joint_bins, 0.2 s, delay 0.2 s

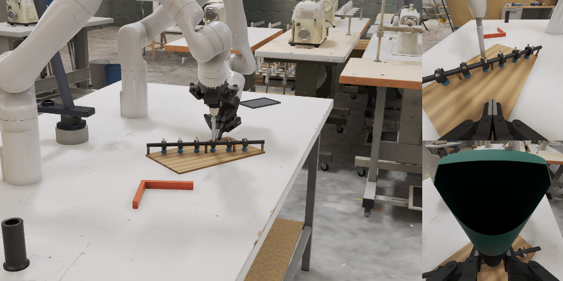R joints 39 45 39 100 -77 83 -40, 461 18 930, -20 74 -65, 97 26 0, 30. L joints 1 57 14 119 97 -67 -3, 436 138 789, 1 -82 -58, -100 -1 -1, 0. Camera 946 -1486 1326, -30 90 -31, 95 32 1

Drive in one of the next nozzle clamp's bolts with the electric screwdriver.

128 128 128 128 128 128 129 1 128 128 128 128 128 128 128 0
